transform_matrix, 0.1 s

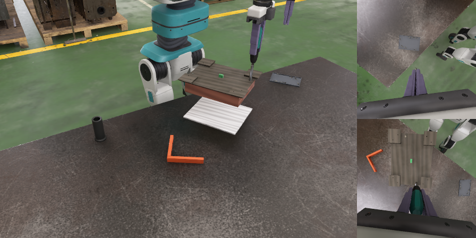R 585 -102 316, 0 0 -100, -25 97 0, 27. L 400 390 261, -1 1 -100, -76 -65 0, 2. Base. Camera 1230 -1032 802, -61 52 -59, 65 76 0
right matrix: -0.969 -0.246 0.003 0.585 -0.246 0.969 0.000 -0.102 -0.003 -0.001 -1.000 0.316; gripper: 0.027
left matrix: 0.648 -0.762 -0.008 0.400 -0.762 -0.648 0.010 0.390 -0.013 -0.001 -1.000 0.261; gripper: 0.002
base: 0.000 0.000 0.000

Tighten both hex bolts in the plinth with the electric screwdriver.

right matrix: -0.970 -0.245 0.001 0.585 -0.245 0.970 -0.002 -0.102 0.000 -0.002 -1.000 0.328; gripper: 0.017
left matrix: 0.648 -0.762 -0.007 0.400 -0.762 -0.648 0.010 0.390 -0.013 -0.001 -1.000 0.262; gripper: 0.000
